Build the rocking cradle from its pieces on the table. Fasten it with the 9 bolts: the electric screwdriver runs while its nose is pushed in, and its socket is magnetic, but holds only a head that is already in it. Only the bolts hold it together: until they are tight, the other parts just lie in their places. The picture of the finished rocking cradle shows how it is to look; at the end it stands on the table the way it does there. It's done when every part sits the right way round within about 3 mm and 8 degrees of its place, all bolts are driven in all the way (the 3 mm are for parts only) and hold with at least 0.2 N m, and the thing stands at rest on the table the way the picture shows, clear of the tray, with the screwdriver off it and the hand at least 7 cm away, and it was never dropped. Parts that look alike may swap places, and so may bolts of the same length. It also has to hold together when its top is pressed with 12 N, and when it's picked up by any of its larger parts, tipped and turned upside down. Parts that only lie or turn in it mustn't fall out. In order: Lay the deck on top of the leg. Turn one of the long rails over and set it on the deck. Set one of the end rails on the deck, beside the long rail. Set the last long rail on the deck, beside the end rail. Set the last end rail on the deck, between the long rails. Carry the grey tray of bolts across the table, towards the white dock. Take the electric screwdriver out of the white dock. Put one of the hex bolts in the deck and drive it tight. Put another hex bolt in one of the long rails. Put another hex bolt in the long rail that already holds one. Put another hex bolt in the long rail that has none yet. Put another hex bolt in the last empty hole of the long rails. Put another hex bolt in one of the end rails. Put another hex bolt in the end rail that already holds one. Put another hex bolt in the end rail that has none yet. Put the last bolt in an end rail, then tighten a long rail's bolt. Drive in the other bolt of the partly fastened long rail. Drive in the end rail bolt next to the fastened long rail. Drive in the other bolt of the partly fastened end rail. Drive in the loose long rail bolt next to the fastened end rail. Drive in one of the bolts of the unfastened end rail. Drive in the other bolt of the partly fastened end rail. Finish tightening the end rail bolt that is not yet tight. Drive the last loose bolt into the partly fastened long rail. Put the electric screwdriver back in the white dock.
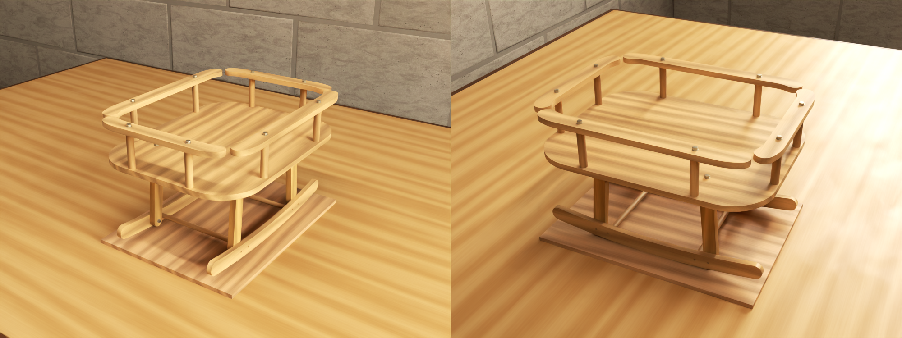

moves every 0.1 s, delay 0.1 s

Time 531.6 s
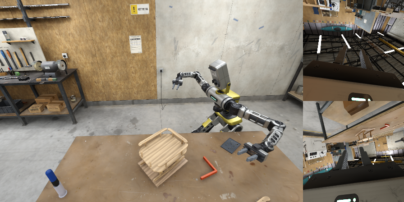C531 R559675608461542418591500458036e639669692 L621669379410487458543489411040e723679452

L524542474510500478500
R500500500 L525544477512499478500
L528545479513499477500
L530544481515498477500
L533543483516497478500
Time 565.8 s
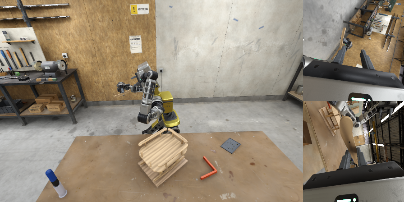C531 R428660559535500406501400500020e439699666 L464608508429543555466410526044e486649450

R501500493500498500500 L505500496500497500500 B500500556
R502500494500498500500 L505500497500498500500 B500500561
R502500494500498500500 L505500497500498500500 B500500565
R502500494500498500500 L505500497500498500500 B500500568
R502500495500498500500 L505500498 B500500571
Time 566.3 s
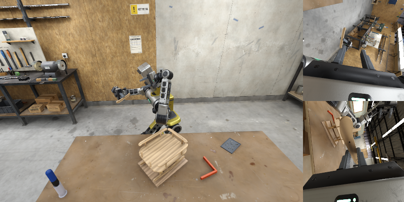C531 R434660536559500419501400500020e417699642 L483608496416543533460410516044e515648446

R502500496 L504500499500499500500 B500500575
R502500496500499500500 L504500499500498500500 B500500578
R502499497500499500500 L504500499 B500500579
R502499497500499500500 L503500499500499500500 B500500581
R502500498500499500500 L502500500 B500500582
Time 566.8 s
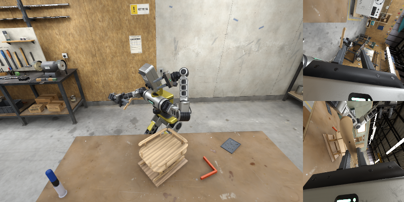C531 R449660511582500442501400501020e400699607 L508608489410543505457410502044e552648451

R502500499 L502500500500499500500 B500500583
R502500499 B500500584
L501499500 B500500584
B500500583
B500500582
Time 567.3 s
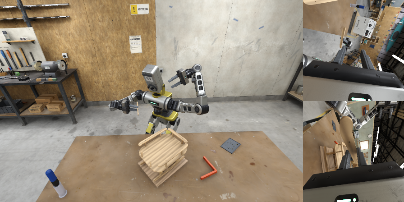C531 R472660492596501472501400501020e395699567 L535608491413543475459410488044e588648469

R499500501 L499500500 B500500581
R498500501 L498500500 B500500579
R497500501 L498500499500501500500 B500500576
R497500501500501500500 L498500499 B500500574
R497500500 L498500499500501500500 B500500571
